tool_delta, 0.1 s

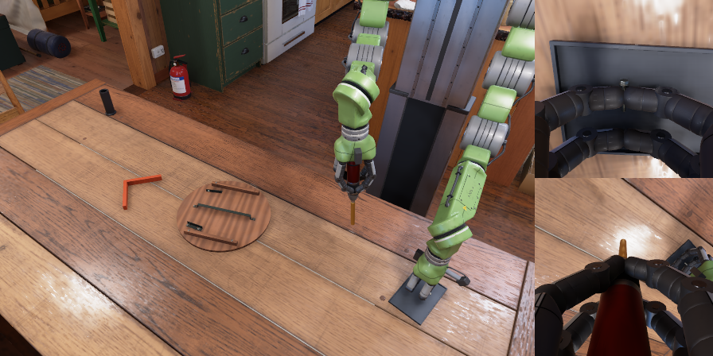R 215 661 698, 12 99 -6, 99 -12 0, 0, tips 20 -5 145, 18 7 145, -18 7 145, -18 -10 146. L 422 948 575, 0 100 0, -69 0 -72, 0, tips 19 6 130, 18 -7 130, -18 -6 130, -18 6 130. Base. Camera 1710, 0 68 74, 100 0 0

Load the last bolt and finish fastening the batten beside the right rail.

R500500499t498509496i500486493m500487493r500513494 L501500489500500500500t500497498i500504498m500506497r500494497 B500500500
